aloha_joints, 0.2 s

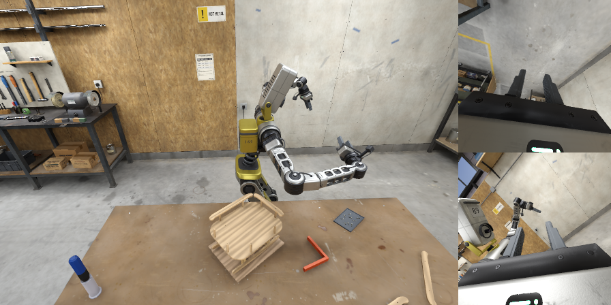R joints 34 81 -29 97 3 72 124, 401 -274 404, 10 98 18, 87 0 -50, 44. L joints 149 65 -116 116 103 -91 -124, 405 290 386, 41 5 -91, -13 99 -1, 36. Torso joints 379. Base. Camera -167 -1265 944, -2 86 -51, 100 0 -4
[2.600, 1.126, -2.026, 2.033, 1.806, -1.583, -2.173, 0.33, 0.598, 1.420, -0.509, 1.698, 0.047, 1.251, 2.161, 0.40, 0.379, 0.000, 0.000, 0.000]

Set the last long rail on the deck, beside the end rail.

[2.600, 1.125, -2.025, 2.033, 1.807, -1.582, -2.171, 0.33, 0.597, 1.421, -0.509, 1.696, 0.048, 1.253, 2.160, 0.40, 0.379, 0.064, 0.000, -0.002]
